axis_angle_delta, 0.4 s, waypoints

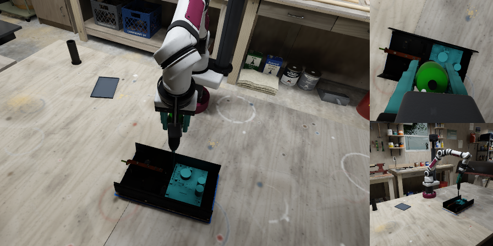R 395 84 1017, -29 -8 -95, -28 96 0, 37. Camera 760 214 1432, -67 -20 -72, -36 93 8

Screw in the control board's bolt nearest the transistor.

position: -4.2 -1.2 -2.2; rotation: 0.97 0.26 0.03 1.9; gripper: 2.0
